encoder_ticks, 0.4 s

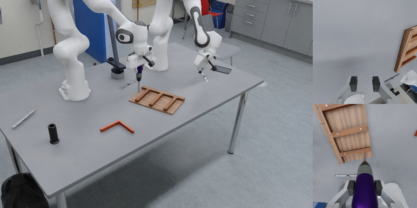R joints 23 -16 19 152 8 44 25, 363 -92 227, 0 0 -100, 18 -98 0, 35. L joints -19 5 11 150 37 40 -33, 455 373 112, -8 -42 -90, 15 -90 41, 28. Camera 1582 -1088 986, -61 58 -54, 67 74 4
2306,1866,2269,3779,2136,2547,2337,35,1829,2107,2176,3752,2473,2502,1677,28

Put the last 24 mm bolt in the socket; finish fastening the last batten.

2306,1867,2269,3778,2135,2549,2338,0,1794,2088,2115,3821,2249,2342,1481,28
